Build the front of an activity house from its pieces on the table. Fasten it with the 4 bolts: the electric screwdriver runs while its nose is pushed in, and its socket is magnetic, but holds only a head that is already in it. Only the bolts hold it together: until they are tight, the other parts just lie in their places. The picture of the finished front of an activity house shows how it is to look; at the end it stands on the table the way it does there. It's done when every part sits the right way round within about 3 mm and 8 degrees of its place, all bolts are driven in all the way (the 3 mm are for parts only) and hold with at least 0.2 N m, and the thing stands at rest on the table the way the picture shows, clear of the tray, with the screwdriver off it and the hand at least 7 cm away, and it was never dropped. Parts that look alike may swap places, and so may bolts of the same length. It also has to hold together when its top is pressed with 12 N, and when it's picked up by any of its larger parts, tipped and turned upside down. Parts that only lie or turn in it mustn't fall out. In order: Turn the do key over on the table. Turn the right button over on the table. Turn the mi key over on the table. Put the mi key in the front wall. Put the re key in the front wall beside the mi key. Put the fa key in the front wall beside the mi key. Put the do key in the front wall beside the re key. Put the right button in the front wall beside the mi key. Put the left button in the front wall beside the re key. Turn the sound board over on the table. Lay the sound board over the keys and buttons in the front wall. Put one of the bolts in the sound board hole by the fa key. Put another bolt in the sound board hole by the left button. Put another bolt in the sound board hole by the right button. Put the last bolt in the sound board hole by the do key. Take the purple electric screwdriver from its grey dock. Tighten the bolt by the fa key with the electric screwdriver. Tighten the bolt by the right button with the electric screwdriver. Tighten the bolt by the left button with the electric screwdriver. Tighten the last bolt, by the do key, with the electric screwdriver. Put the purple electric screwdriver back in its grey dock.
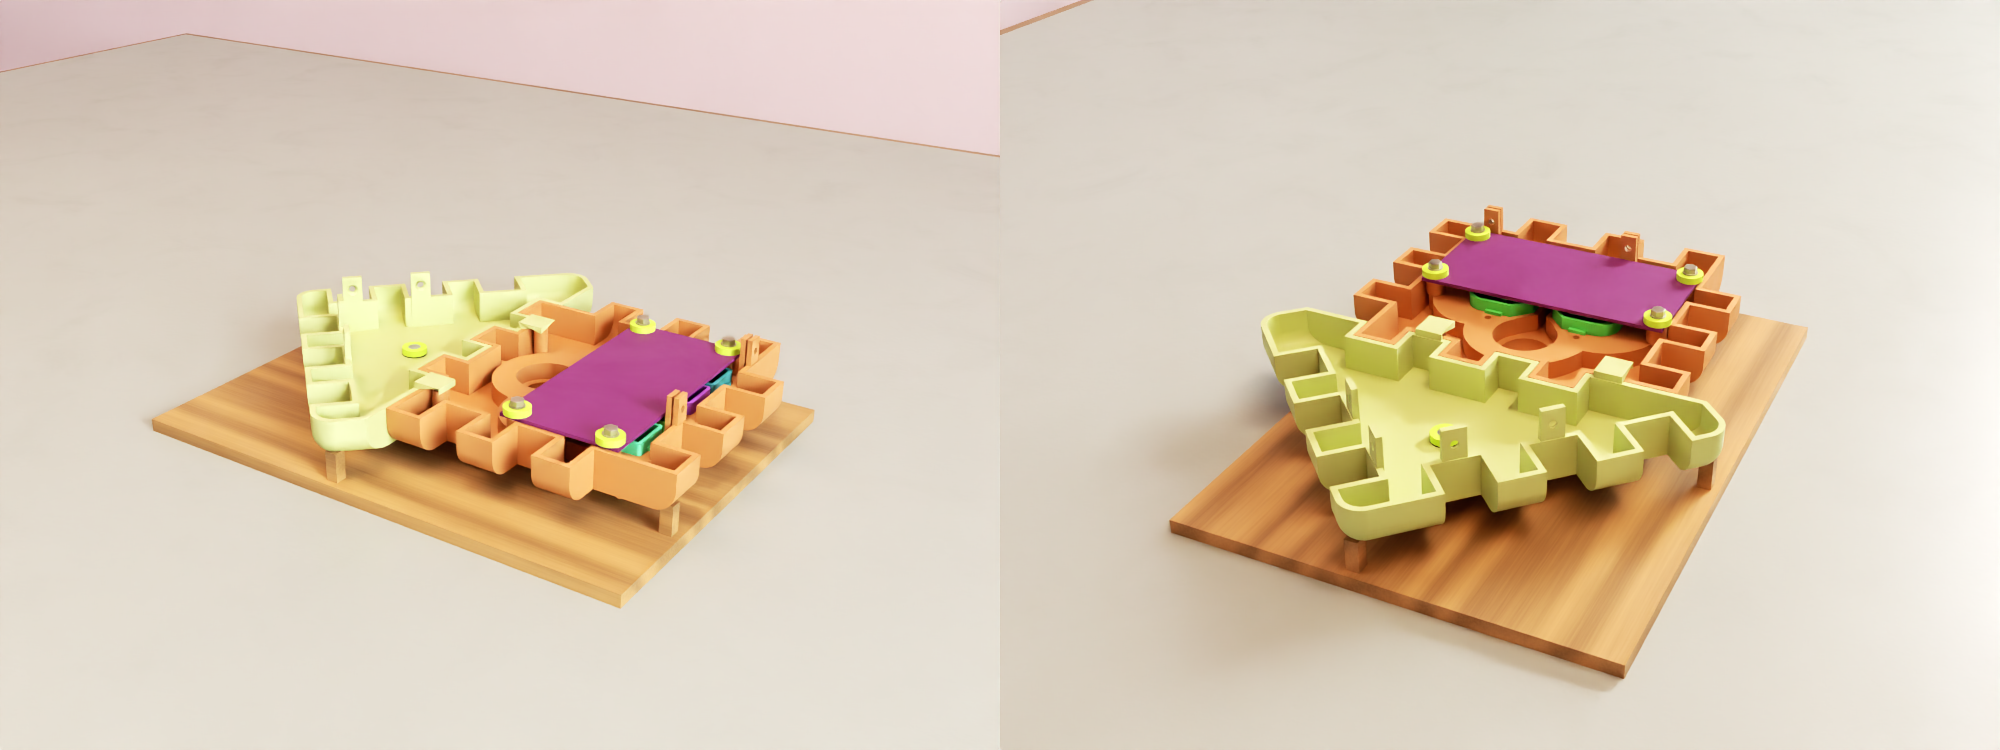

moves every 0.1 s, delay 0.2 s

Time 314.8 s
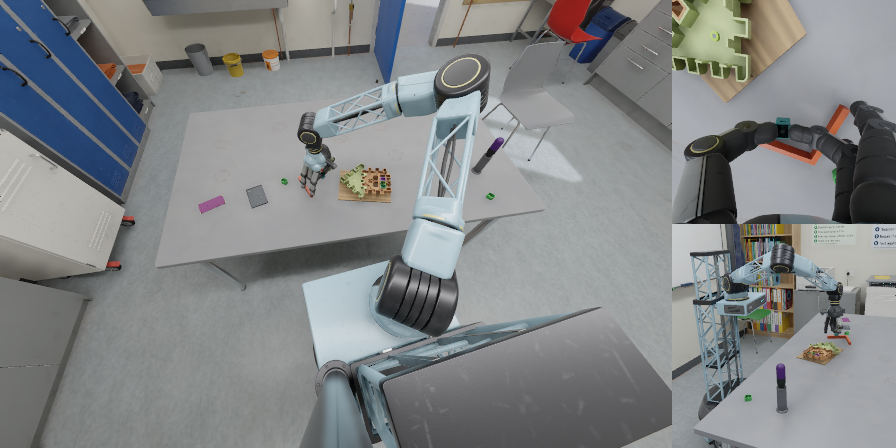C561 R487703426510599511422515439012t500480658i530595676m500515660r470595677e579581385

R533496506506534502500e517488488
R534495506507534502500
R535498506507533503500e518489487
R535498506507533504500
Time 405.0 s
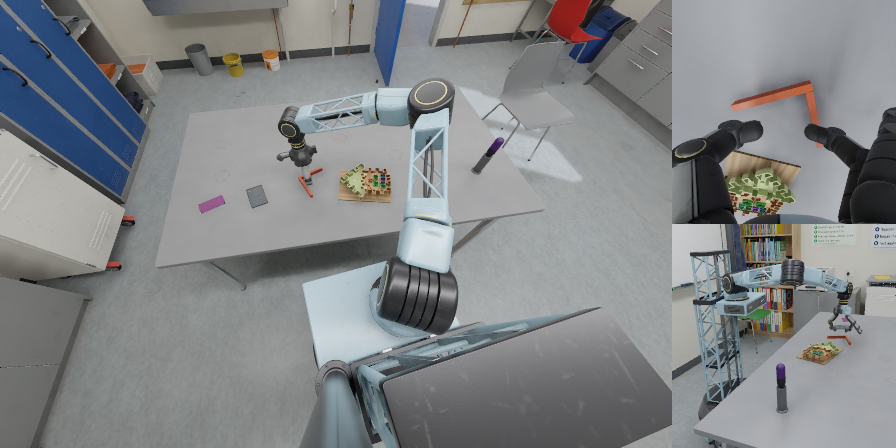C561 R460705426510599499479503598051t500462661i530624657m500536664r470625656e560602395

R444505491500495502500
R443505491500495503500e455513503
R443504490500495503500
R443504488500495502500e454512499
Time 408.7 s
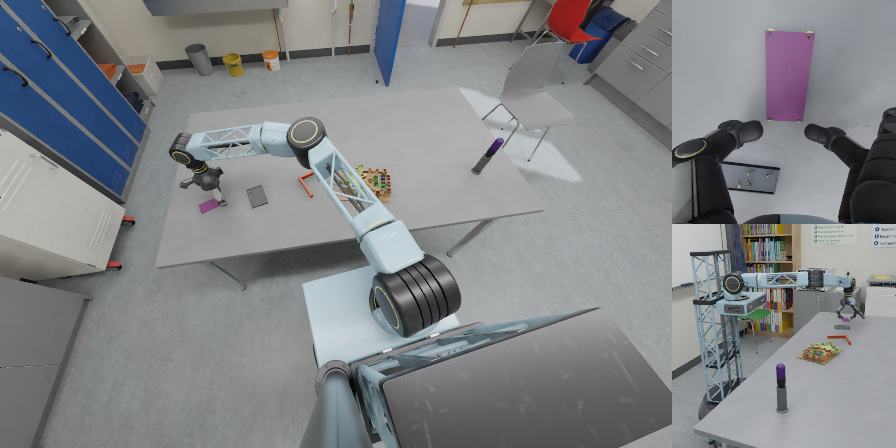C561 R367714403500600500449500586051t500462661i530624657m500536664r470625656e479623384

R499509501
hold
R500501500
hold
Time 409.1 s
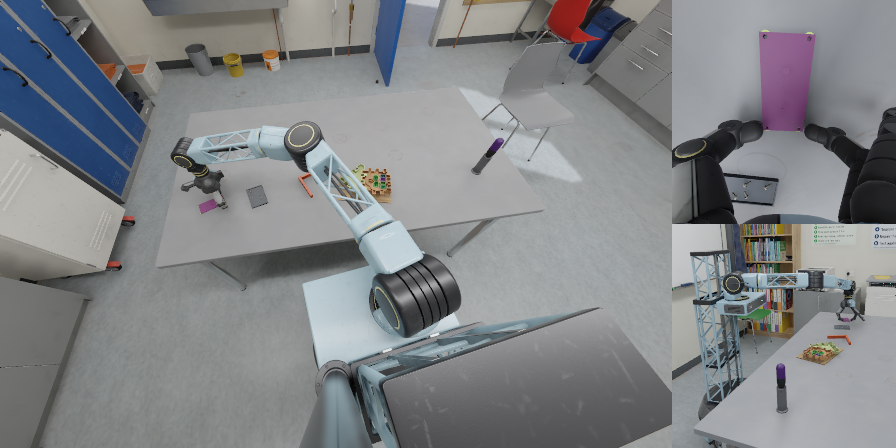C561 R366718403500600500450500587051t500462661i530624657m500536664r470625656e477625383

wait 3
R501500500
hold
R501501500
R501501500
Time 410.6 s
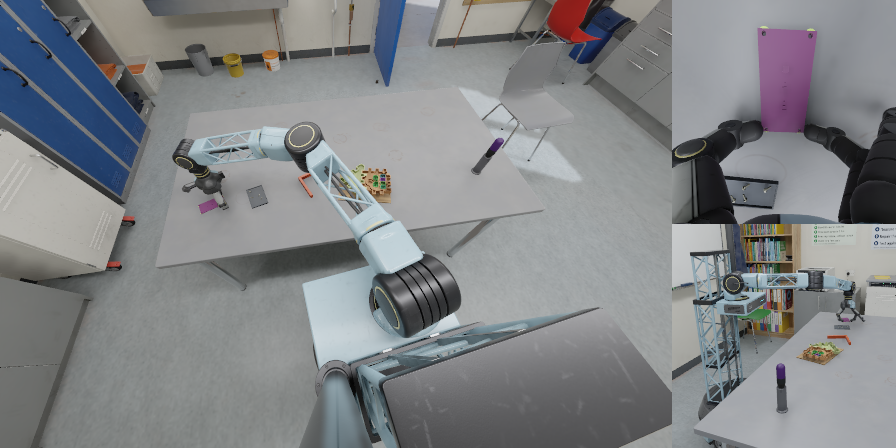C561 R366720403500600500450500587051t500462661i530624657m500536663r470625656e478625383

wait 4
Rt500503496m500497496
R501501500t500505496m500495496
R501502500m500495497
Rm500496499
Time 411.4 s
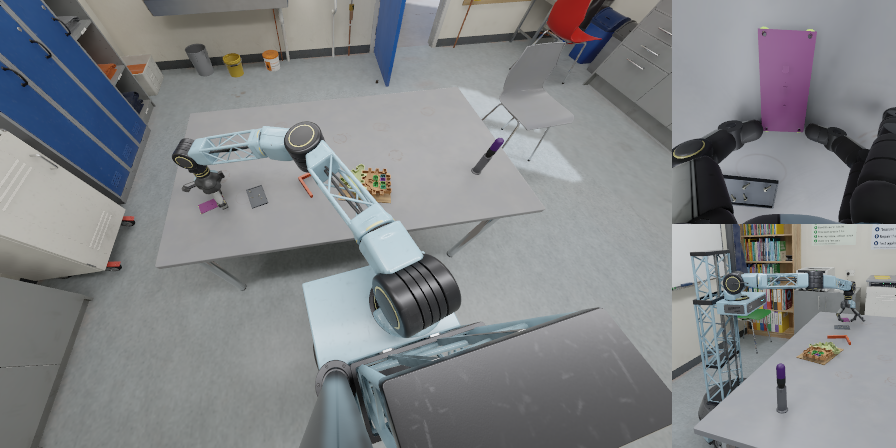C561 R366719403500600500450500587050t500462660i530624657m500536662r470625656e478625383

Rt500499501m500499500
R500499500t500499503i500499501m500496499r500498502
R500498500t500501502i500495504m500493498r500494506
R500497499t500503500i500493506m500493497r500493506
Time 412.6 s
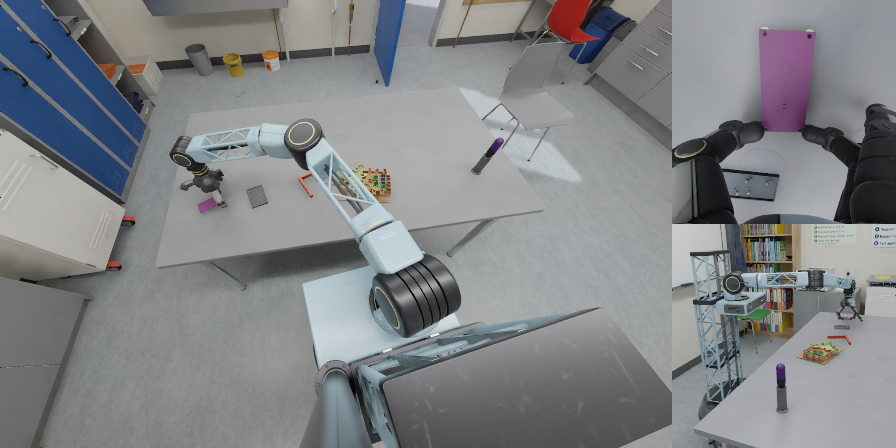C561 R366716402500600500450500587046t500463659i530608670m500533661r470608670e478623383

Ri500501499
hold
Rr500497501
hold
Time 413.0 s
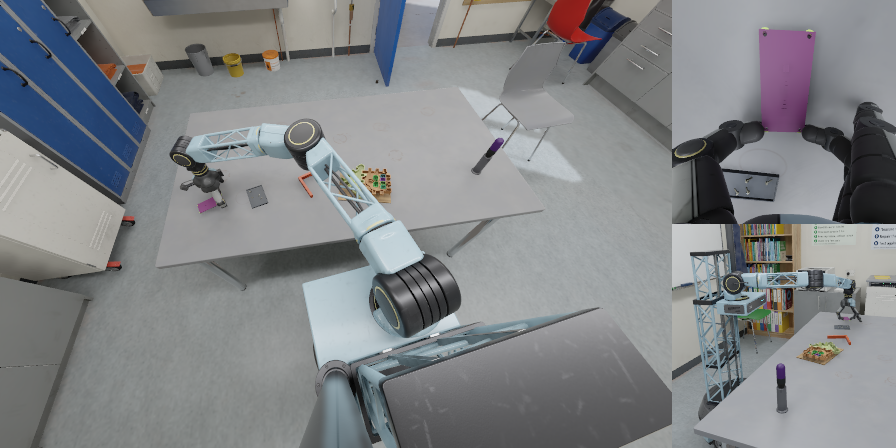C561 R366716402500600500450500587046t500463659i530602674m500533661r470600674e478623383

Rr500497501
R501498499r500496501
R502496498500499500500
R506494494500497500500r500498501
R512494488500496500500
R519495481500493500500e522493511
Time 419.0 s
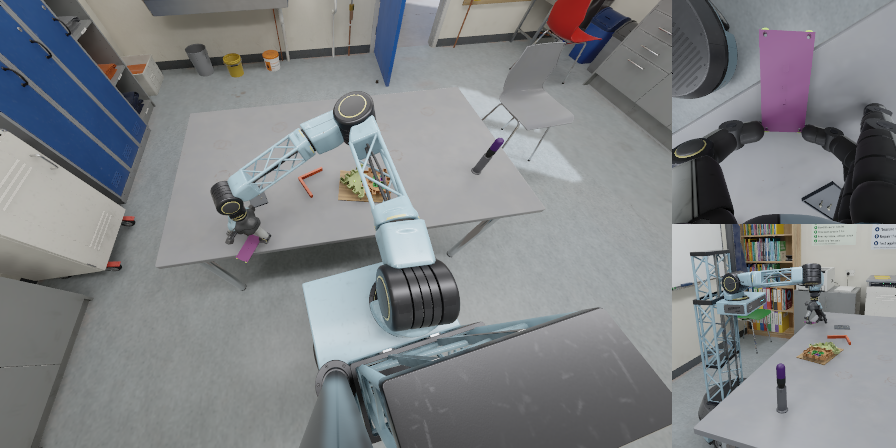C561 R413718353500600500408500540046t500463659i530610669m500532661r470599674e514611396

Rt500499501i500498501m500501500
R500502500
Rt500499502i500502499m500502500
Rt500498503m500502500
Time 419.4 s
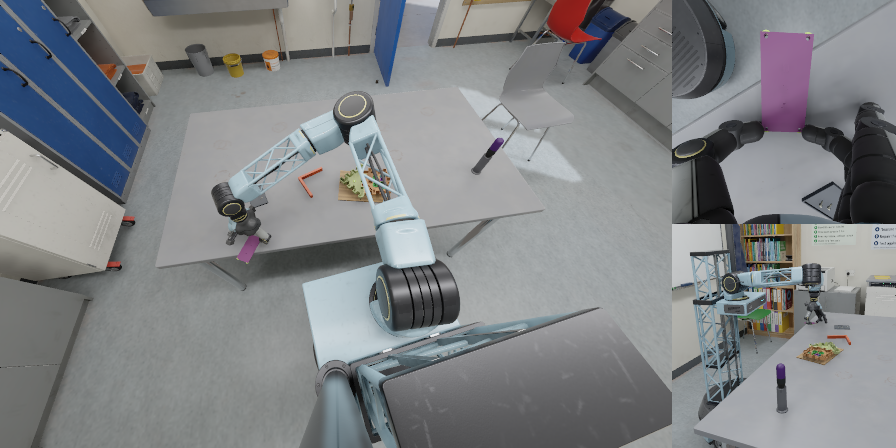C561 R413718353499600501408499540047t500463660i530604673m500533661r470599674e514611396

Rm500502500r500497502
Rt500500501i500503498r500496502
Rt500501499
Rr500495502
Rr500495503
Rr500494503
hold
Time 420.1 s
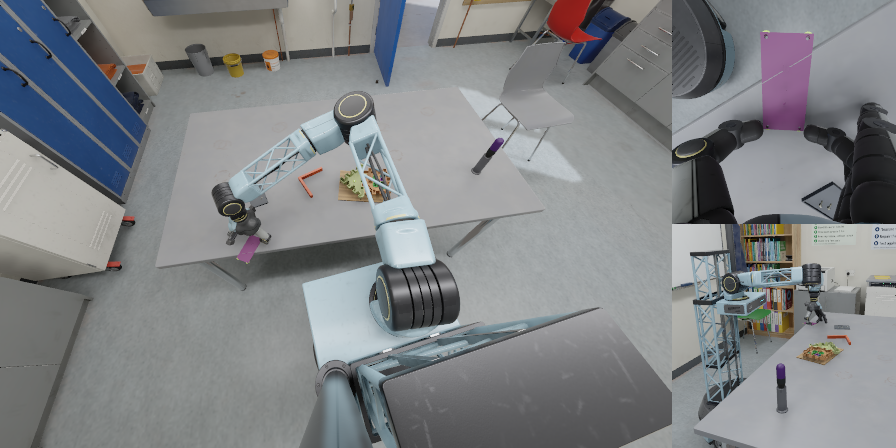C561 R413718353499600501408498540050t500462661i530606671m500535661r470599674e514611396

Rr500493503
Rr500493503
R500501500r500493503e499505500
R500498499r500492503
R500492499
R500486499r500493503
R499485500i500505496m500502502r500507497e500495500
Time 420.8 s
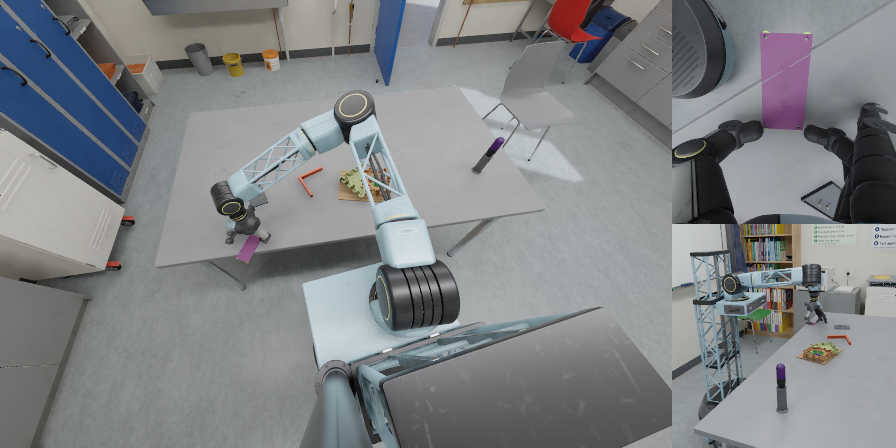C561 R413715352499600501408499539050t500462661i530606671m500535661r470593677e514609396

R500488500i500511492r500516492
R500494500t500499500i500509493m500501502r500524487
Ri500516487r500517490
Ri500512490r500515490
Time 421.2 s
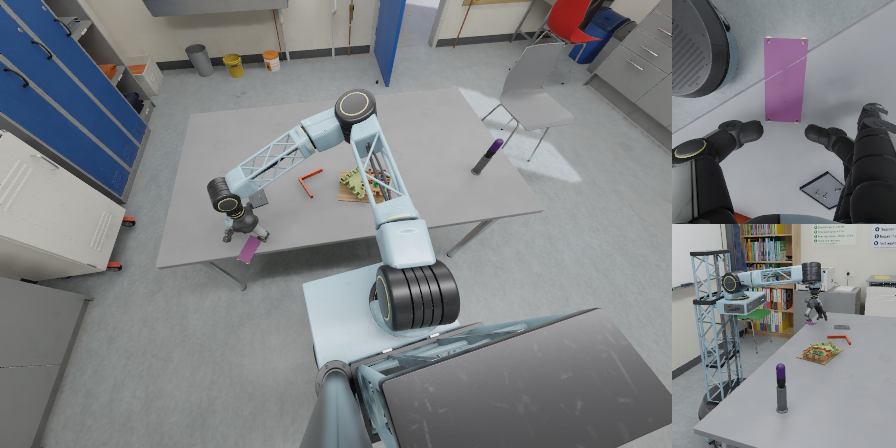C561 R413712352500600500408500539052t500462661i530612668m500537663r470606671e515609396

Ri500510491r500511491
Ri500507494r500509493
Ri500506494r500506495
hold
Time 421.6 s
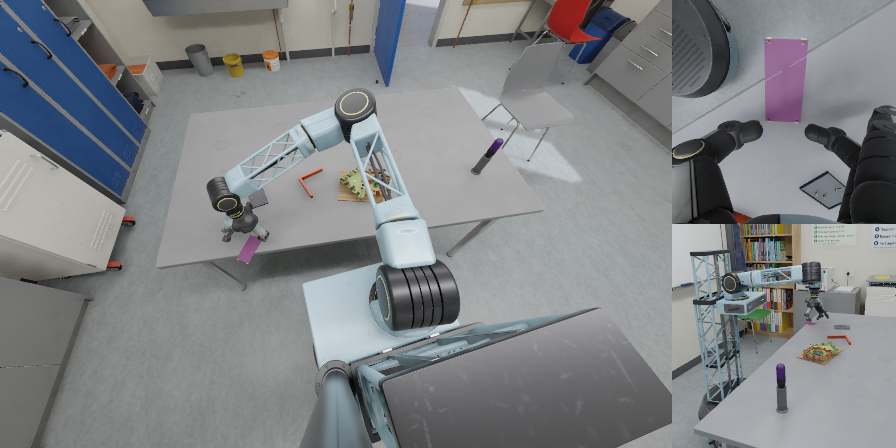C561 R413712352500600500408500539052t500461661i530618663m500537663r470622659e514609396

Ri500503497
hold
hold
Ri500503497
hold
hold
Ri500505495
Ri500506495
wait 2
Rt500500501i500505496
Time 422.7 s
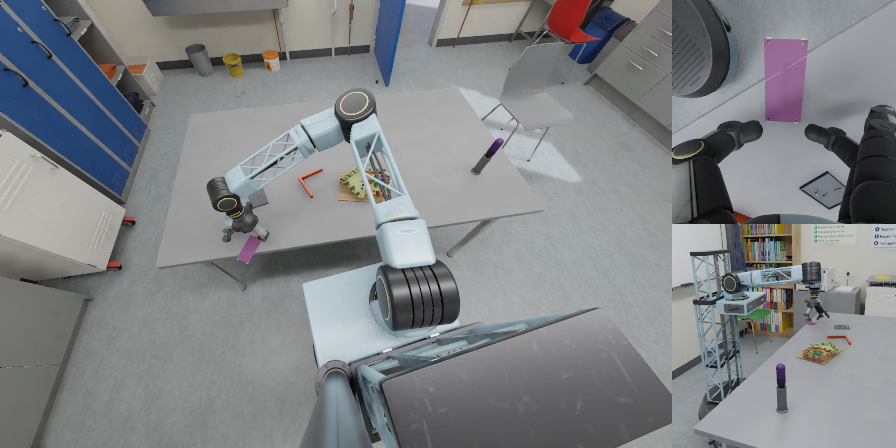C561 R413712352500600500408500539052t500461661i530616664m500537663r470625657e514609396

Rt500492507i500505496m500508506
Rt500477515i500505496m500526515
Rt500460516i500504496m500540516
Rt500458510i500503497m500543509
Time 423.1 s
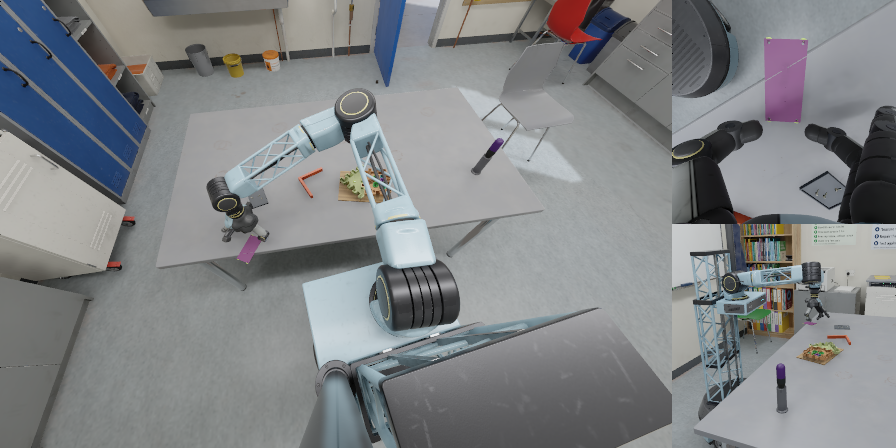C561 R413712352500600500408500539060t500457665i530621660m500541666r470625657e514609396

Rt500469502m500528501
Rt500483498m500515498
Rt500492498
Rt500495499
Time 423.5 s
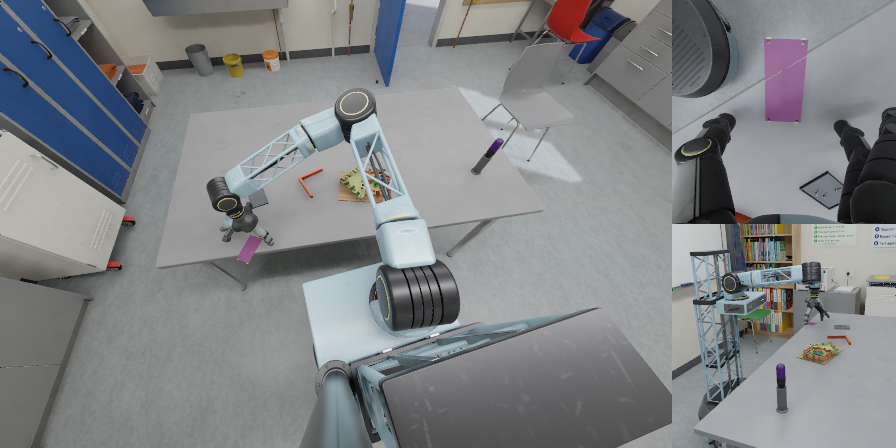C561 R413712352500600500408500539151t500413678i530624657m500587679r470625657e514609396

Rt500497499
hold
hold
hold
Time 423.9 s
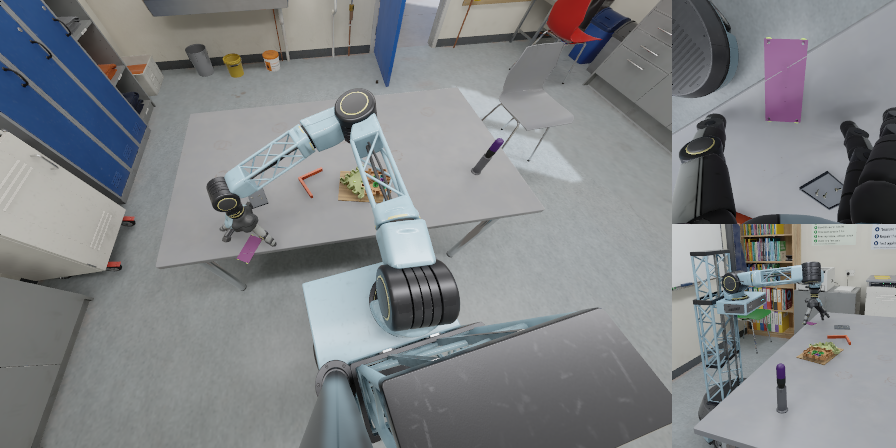C561 R413712352500600500408500539152t500408676i530624657m500591678r470625657e514609396

Rt500501500m500498500
R500499498501499499500t500505500m500495500
R499498496503497498500t500508500m500492500
R497496493507492496500t500510500m500490500
R496495489510488494500t500511500m500490500
R494494485513485492500t500509500m500490500e458481483
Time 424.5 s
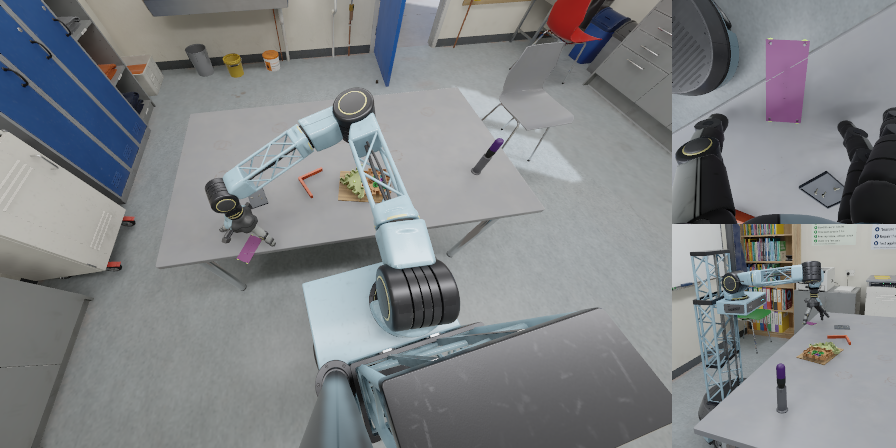C561 R412712351502600503407501536147t500414676i530624657m500584678r470625657e509606394

R494493484515483490500t500507500m500489500
R494492482516482488500t500506499m500489499
R494493483516482487500t500506499m500489499e445482470
R493494483515482486500t500507499m500489500
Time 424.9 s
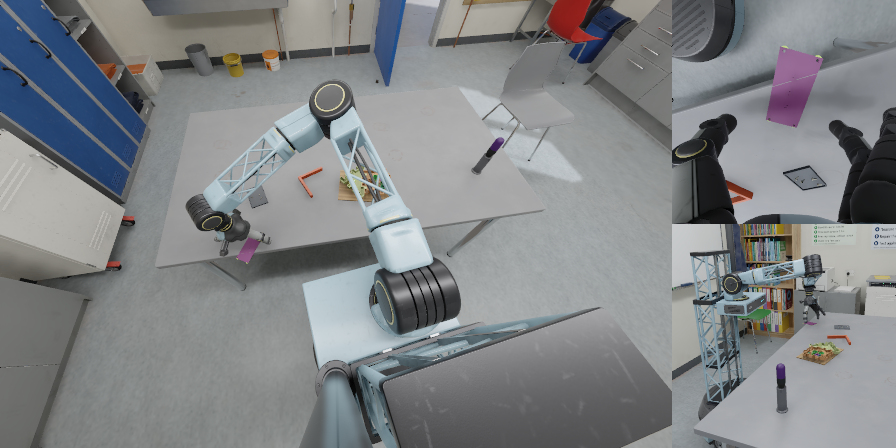C561 R410708346512596524401508514124t500424677i530624657m500571678r470625657e490595385

R492494483515483485500t500508500m500489501
R492493482514484483500t500508500m500489501e447495462
R492493483514484482500t500509500m500488500
R493495484514485481500t500509500m500489500e451503459
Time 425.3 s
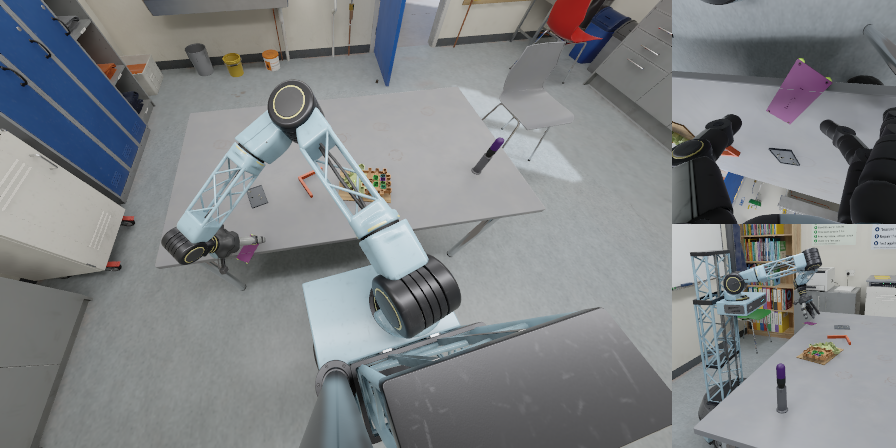C561 R407705339521585549404529492103t500431676i530624657m500558678r470625657e467591370

R493496482514486479500t500509500m500489500
R494500482513486478500t500509500m500489500e455513456
R494503483512487478500t500509500m500488500
R494507485512489479500t500509500m500488500e463522459
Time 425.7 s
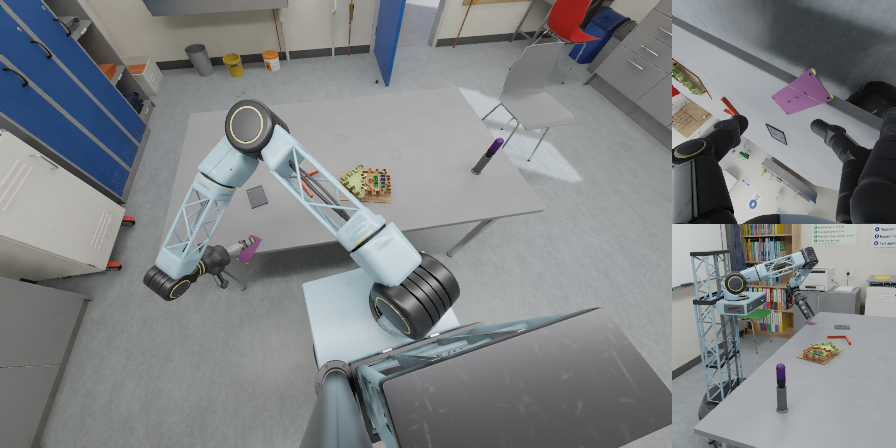C561 R405703332531565569421558481081t500441676i530624657m500545678r470625657e447594353

R493509485511491480500t500510500m500488500
R494513485510493480500t500511500m500488500e467518453
R495514486509494481500t500512500m500494500e468509444
R496515487509494482500t500512500m500495500e471507440
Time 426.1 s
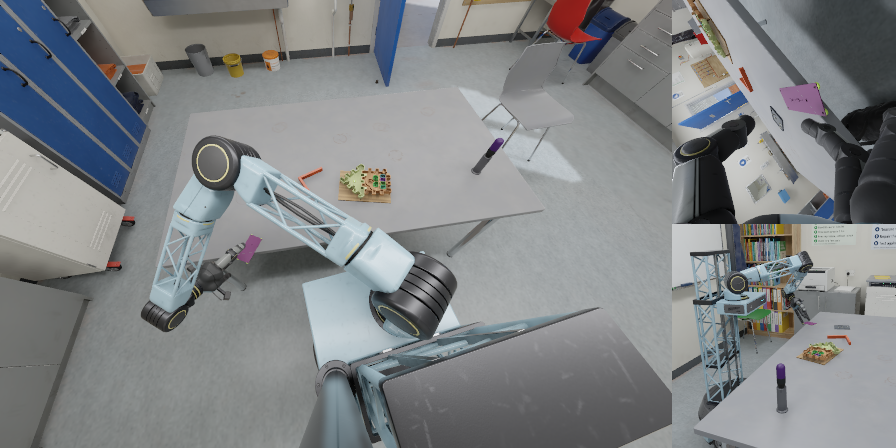C561 R402706326536542583446582482057t500451676i530624657m500531678r470625657e432603334

R496515488508495483500t500512500e475510442
R496515489506497485500t500512500e480513449
R496516490505498486500e485517455
R497517492505498487500t500505499i500498502m500490497r500498502e488520459
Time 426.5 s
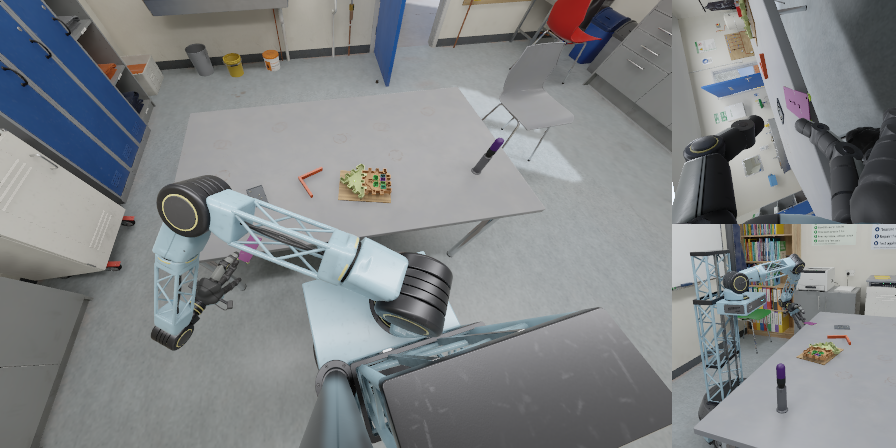C561 R400712321539520590473596490038t500464676i530624657m500525678r470625657e421608310

R497516493505498488500t500513495i500493506m500477491r500494505e490520461
R498515493504499490500t500520492m500468485r500493506e492518464
R499515494503499492500t500515495i500492506m500481492r500493506e494518467
R499510497502499494500t500496503i500505496m500519507r500504496e496512474
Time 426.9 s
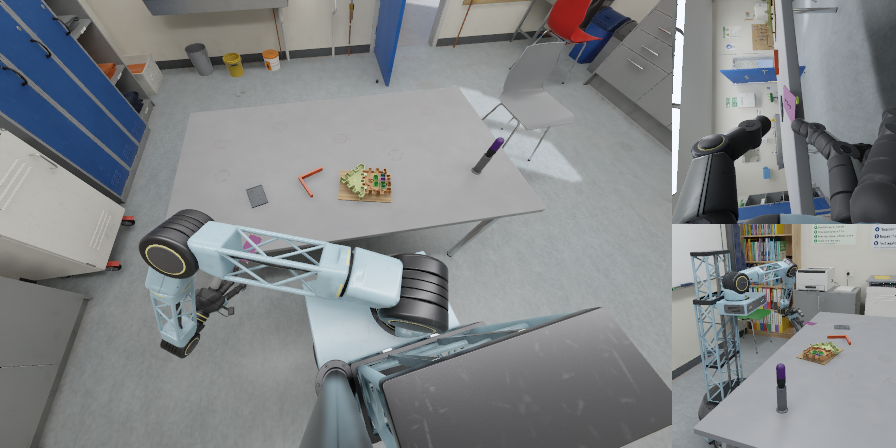C561 R399718318539505592492600497013t500474674i530621660m500510674r470622660e416617292

R500506498501500496500i500507494e498506483
hold
hold
Ri500503497r500505496
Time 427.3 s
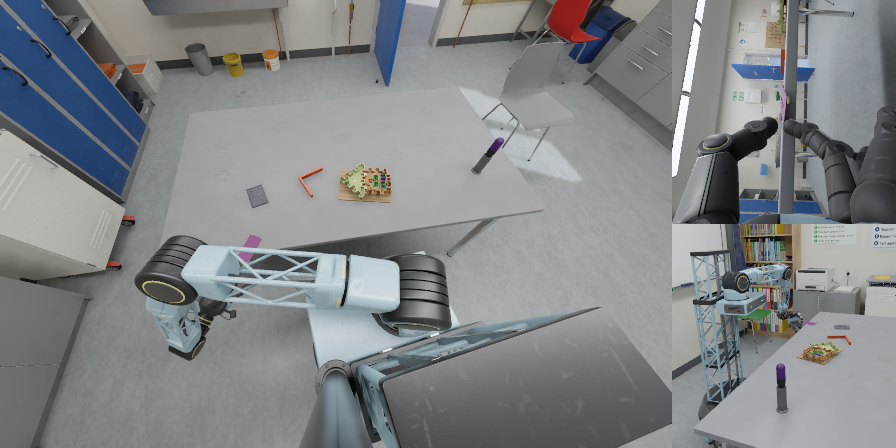C561 R398723316540499592500600501019t500477675i530624658m500519677r470619662e415622284

R500499500
hold
Rr500504496
hold
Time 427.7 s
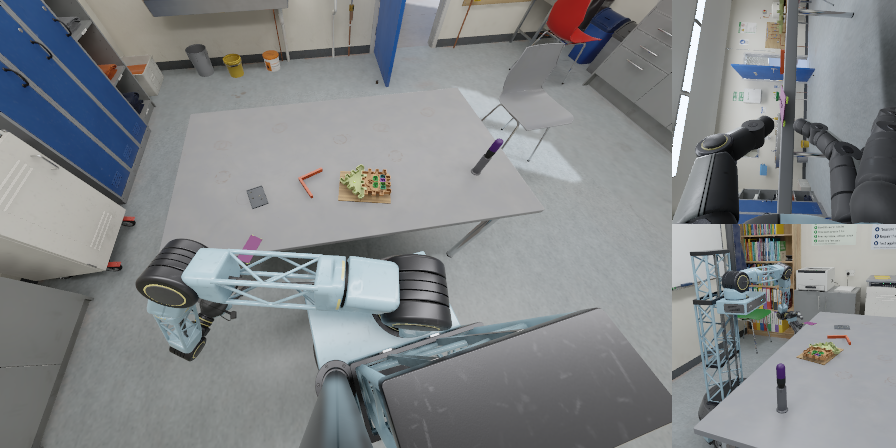C561 R398723316539500592500600500026t500474676i530622659m500523678r470622660e415621284

R502500504
R504500509r500504496e500496497
R507500514e500492493
R508500517e500490491
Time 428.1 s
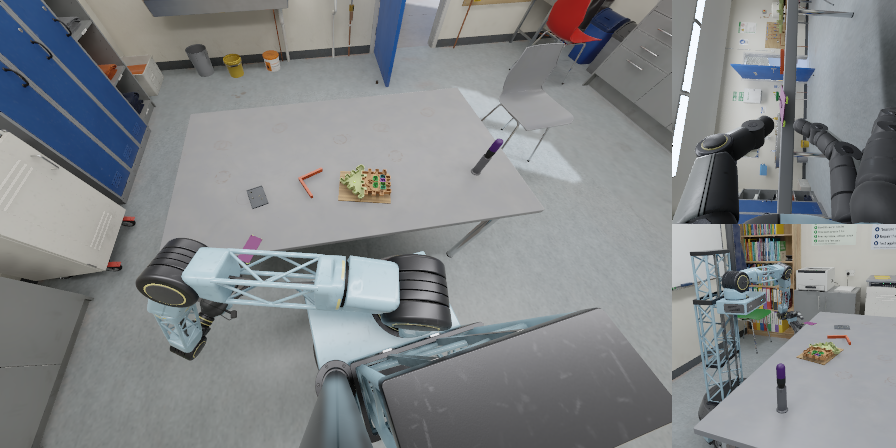C561 R399723318539500592500600500026t500474676i530622659m500523678r470621660e415620284

R508499520e500490490
R507501517e500492488
R504500512e499493488
R503499507
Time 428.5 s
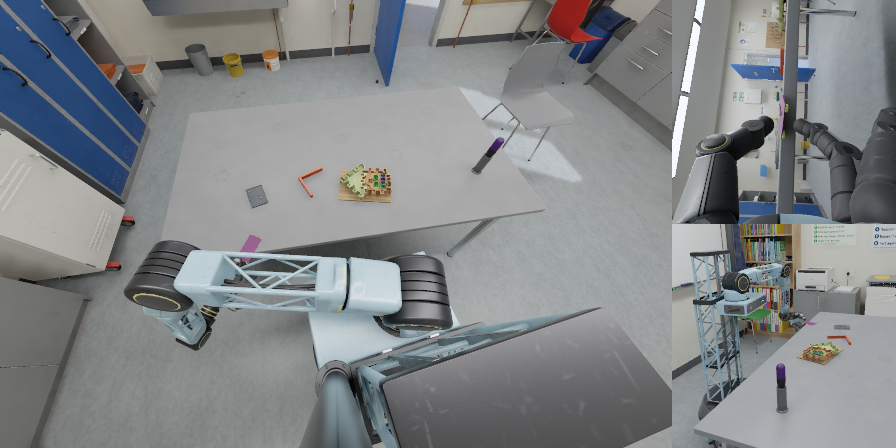C561 R402722326539499592500600501026t500474676i530622659m500523678r470622660e415615280

R502500503e500498494
R501501502
hold
hold
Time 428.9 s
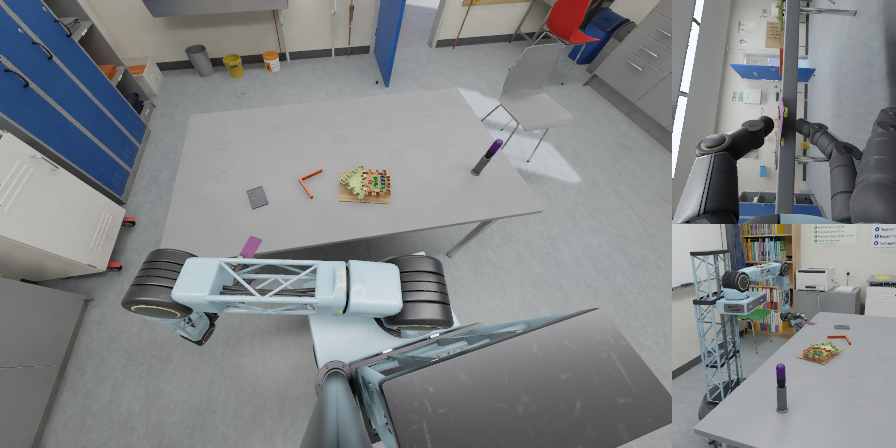C561 R403723328539499592500600500026t500474676i530622659m500523678r470622660e415615277

Ri500502498r500503497
Rt500504500m500496500
hold
Rt500504500i500503497m500495500
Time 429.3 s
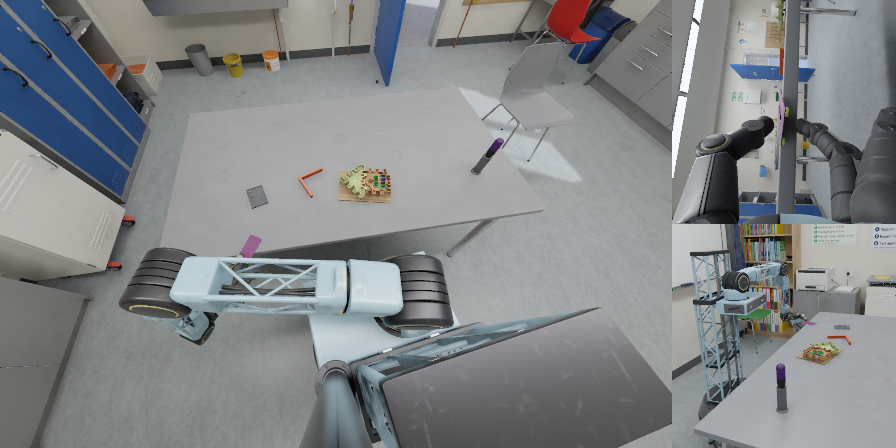C561 R403723328539500592500600500025t500475676i530622660m500523678r470621660e415615277

Rt500504500m500495500
Rt500504500m500495500
Rt500504500m500495500
Rt500504500m500495500
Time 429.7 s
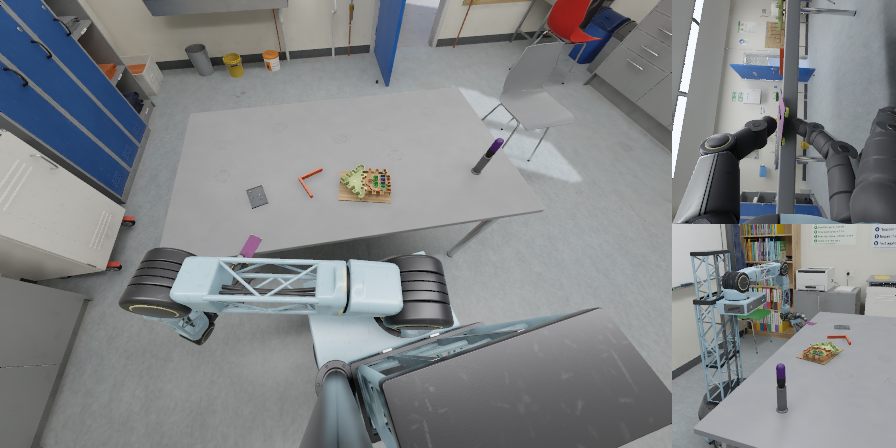C561 R403723328539500592500600500014t500480676i530621660m500517678r470621661e415615277

Rt500504500m500495500
Rt500504500m500495500
Rt500504500m500495500
Rt500504500m500495500
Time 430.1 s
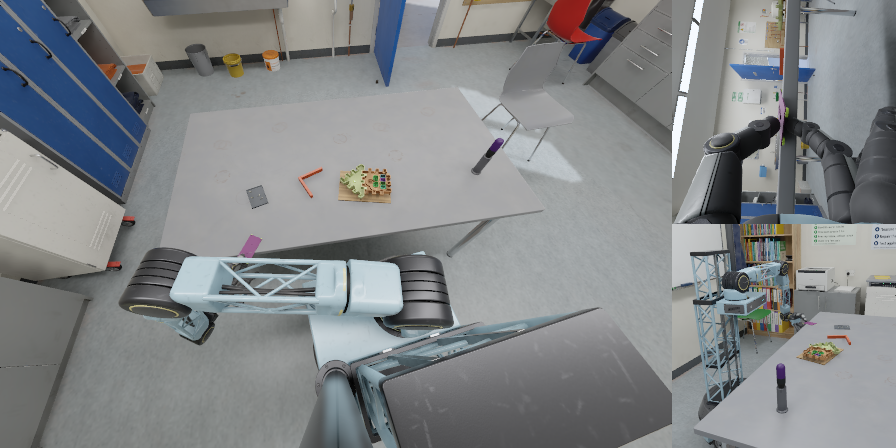C561 R403723328539500592500600500004t500484676i530621660m500511678r470621661e415615277

Rt500504500
Rt500501500m500498499
Rt500505497i500502498m500490495r500502498
Rt500510495i500498502m500483491r500498501
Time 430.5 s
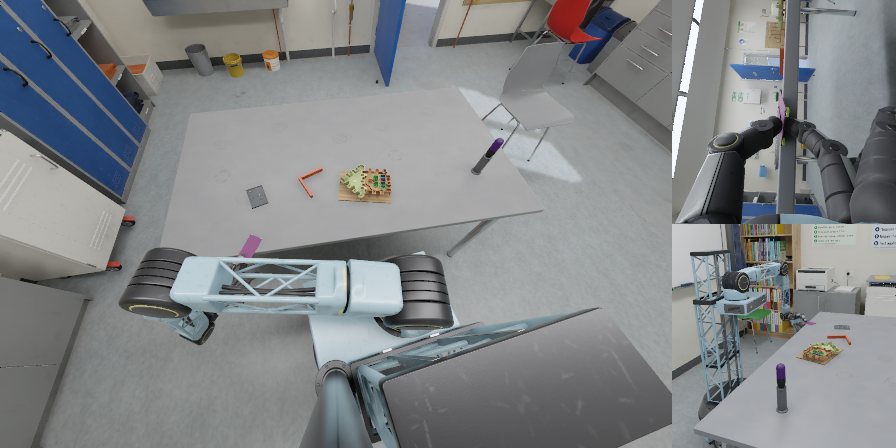C561 R403723328539500592500600500000t500486676i530621660m500509679r470621661e415615277

Rt500513494i500494505m500479489r500494504
Ri500492506m500481490r500493505
Ri500492506m500481490r500495503
Ri500493505r500499501
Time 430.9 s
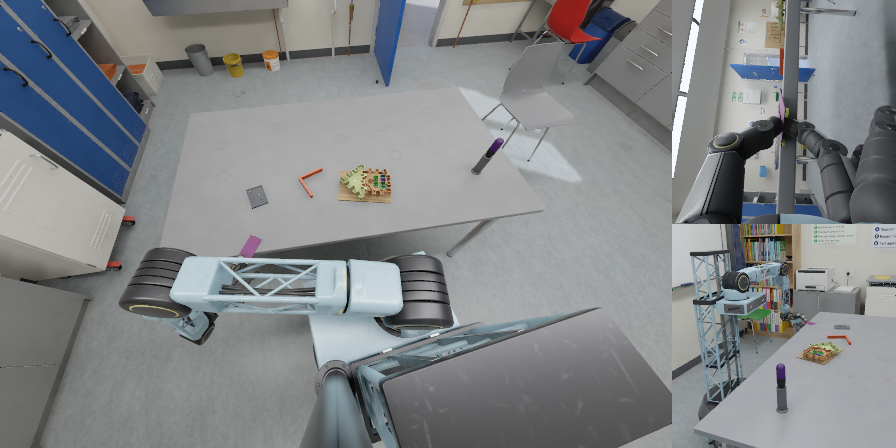C561 R403723328539500592500600500000t500488675i530616665m500506677r470611668e415615277

Ri500494504r500501499
Ri500495503
Rr500501499
Ri500496502r500497502
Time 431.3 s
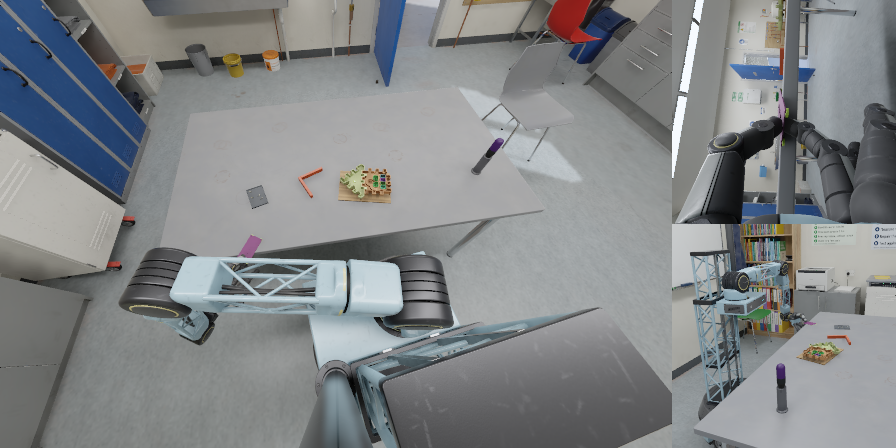C561 R403723328539500592500600500000t500488675i530608670m500507677r470607671e415615277

Ri500496502r500495503
R500498500i500495503e500498494
R500496499i500495502r500498501e500495488
R499491496i500496502r500498501
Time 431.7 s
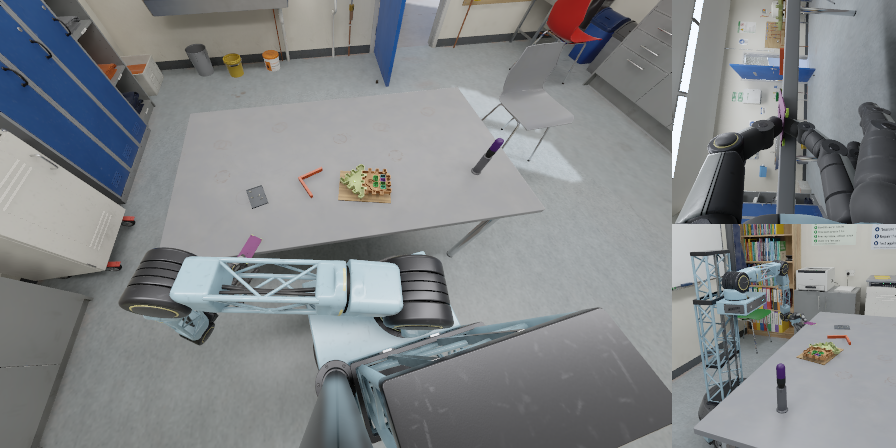C561 R403723328539500592500600500000t500488675i530603673m500507677r470604673e415614276

R498488493r500498501e501489487
R496485489i500496502m500481491
R495482486499501501500r500498501
R495481487495503502500i500497501r500498501
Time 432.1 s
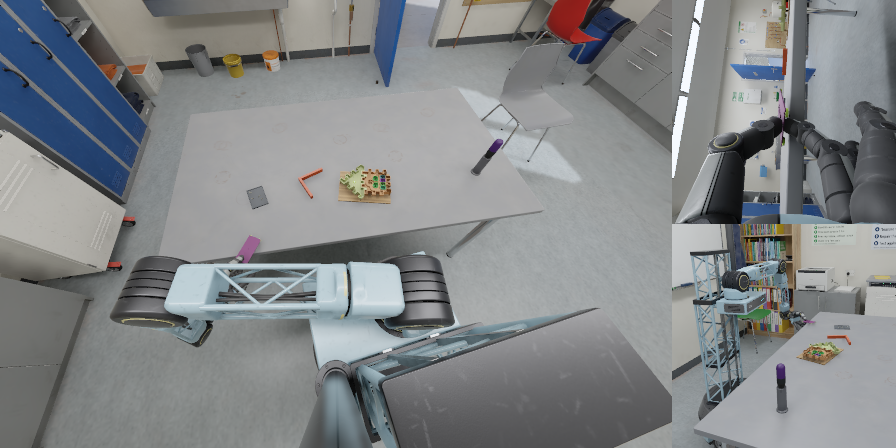C561 R402719325539500592500600500000t500488675i530599675m500507677r470602674e415611271

R496482491490505503500
R496483495485508505500i500499500r500498501
R498484499481511507500i500499500
R498483502479513508500
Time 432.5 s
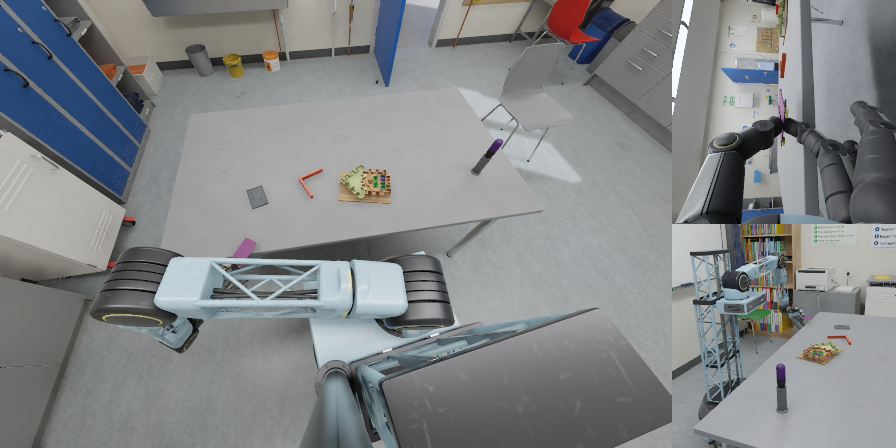C561 R400711321545514588495599486000t500488675i530595676m500506677r470600674e417597275

R499483502479514510500r500499500
R499484502479515511500r500499500
R499485503479516512500r500499500
R500485504480516513500r500497501
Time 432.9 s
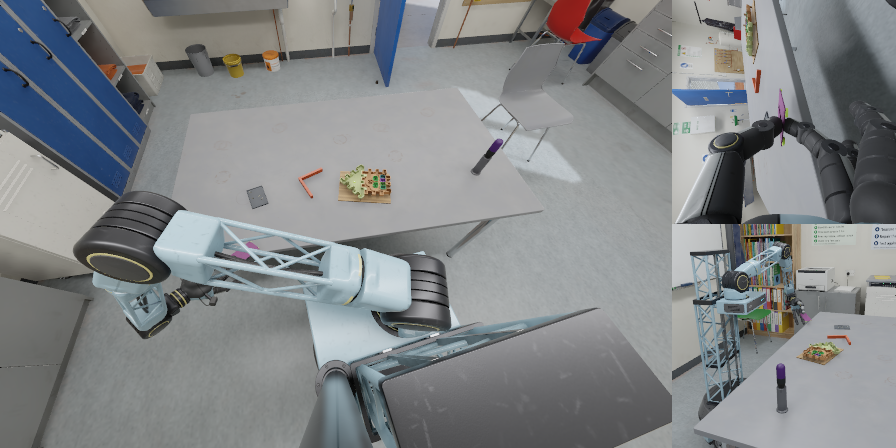C561 R400705320556546569476589460000t500488675i530594676m500506677r470598675e425578292

R501485504481516513500
R501487503482516514500r500497501
R501491503483517515500
R502494503484518515500e533477543
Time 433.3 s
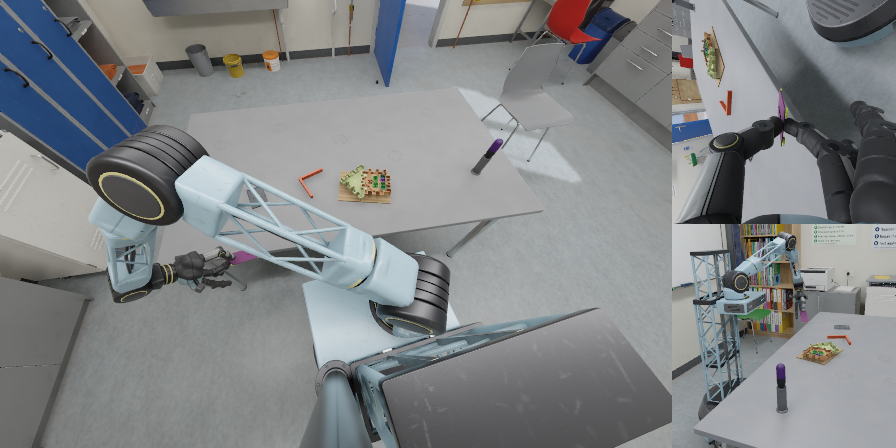C561 R400700321557573539450568446000t500488675i530594676m500506677r470596676e436563309

R502496503485518516500
R502497504486518517500t500513494
R502498503487518517500
R502498503488519517500
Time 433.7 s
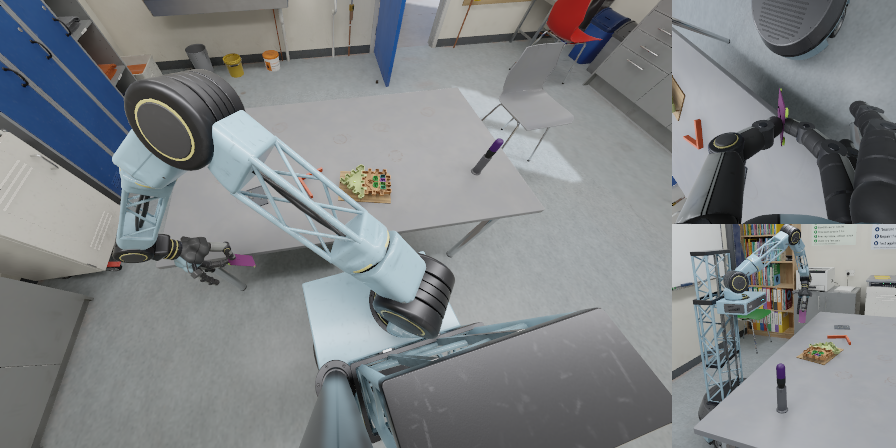C561 R400698321543590509424542451000t500488675i530594676m500506677r470594676e451553325

R502498503489520517500
R503499503491520517500
R503500502492520518500
R503499501493520518500
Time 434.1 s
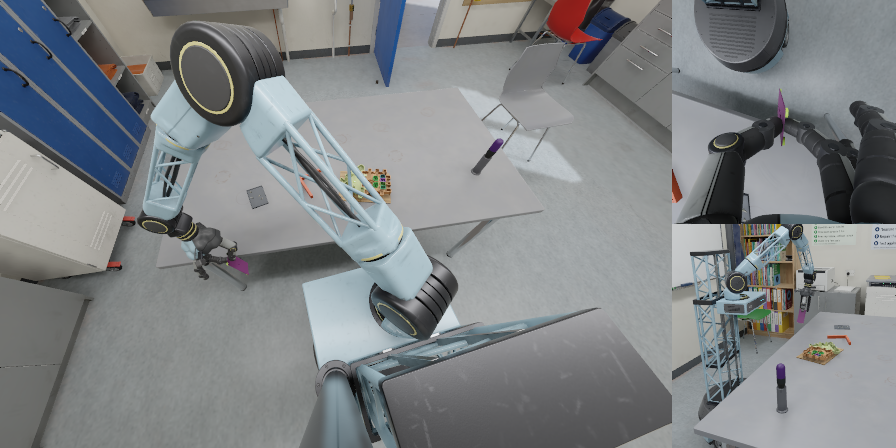C561 R400698321519597486405514471000t500488675i530594676m500506677r470594676e465545337

R503499502494521517500
R503500501496521517500
R503501500497521517500
R503500500498521517500
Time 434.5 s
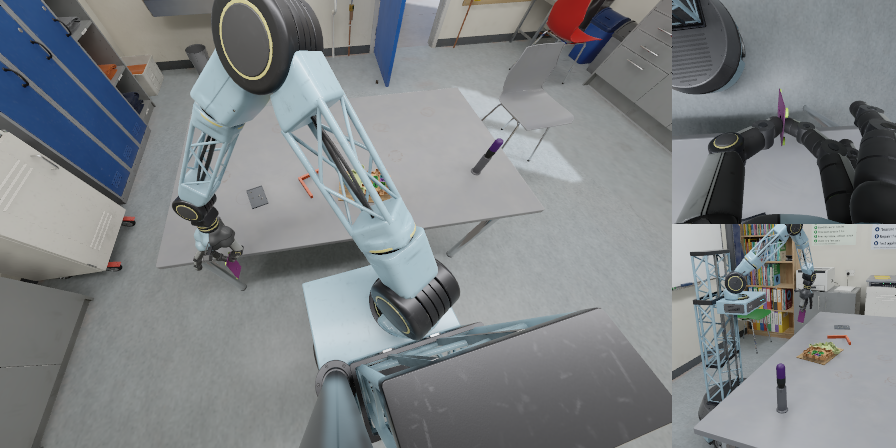C561 R400697322488597478401488501000t500488675i530594676m500506677r470594676e479539342

R503501500500522516500
R503501499501523515500
R503500498502522515500
R503500498504522514500e482490468
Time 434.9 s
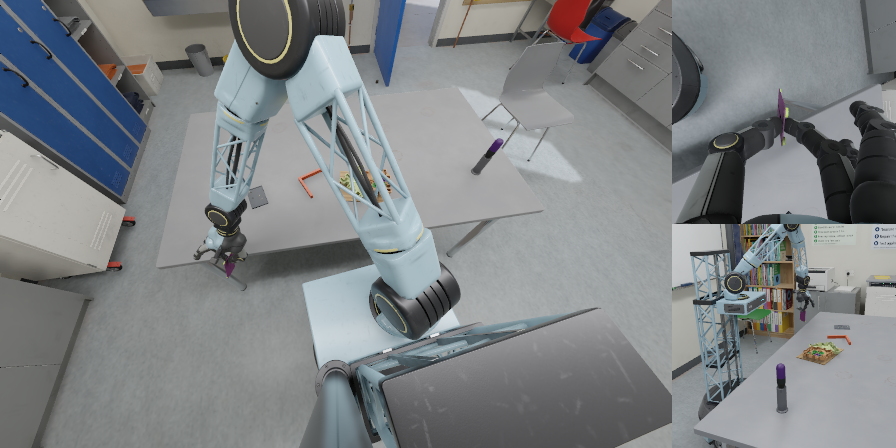C561 R400697322460591487411466532000t500488675i530594676m500506677r470594676e484534340

R503501498505522513500
R501501497506522512500e470498463
R502502499506521511500
R501504498507521509500
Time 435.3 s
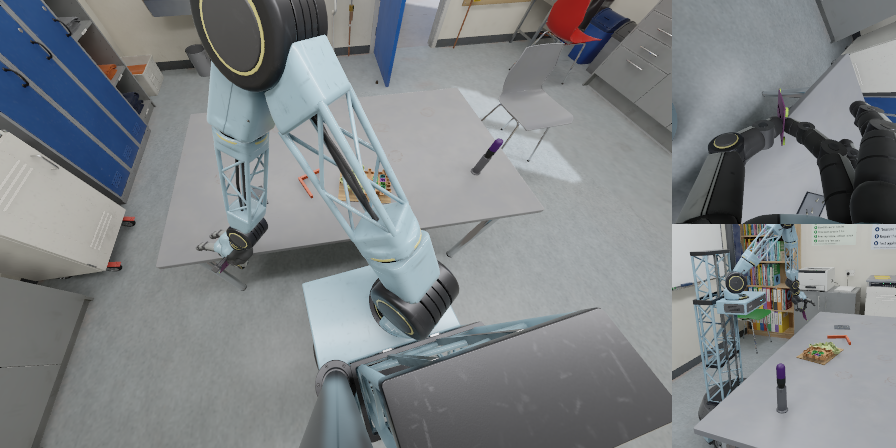C561 R401697321442581508434448555000t500488675i530594676m500506677r470594676e475531327

R501506498509522508500
R501507497510523508500
R501508498511524507500
R500509498512524506500
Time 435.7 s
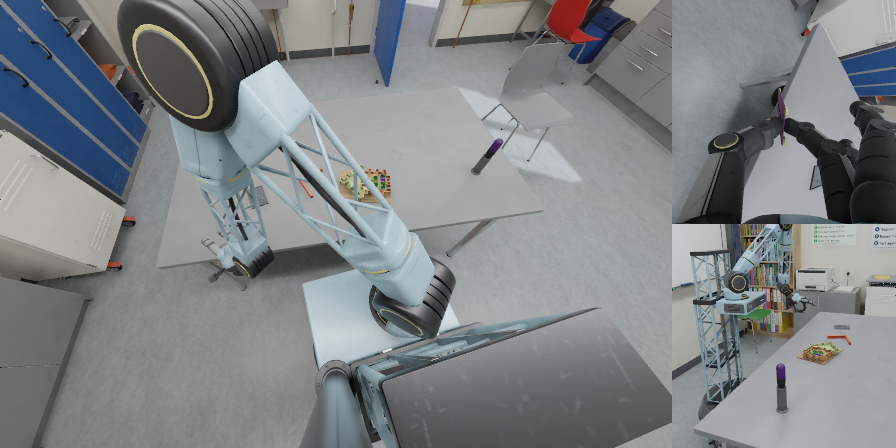C561 R401699321439571535461435565000t500488675i530594676m500506677r470594676e460536314

R498510498513523505500t500512495
R498510498514524504500t500511495
R498509497514524502500t500510496m500481490
R497510497515524501500
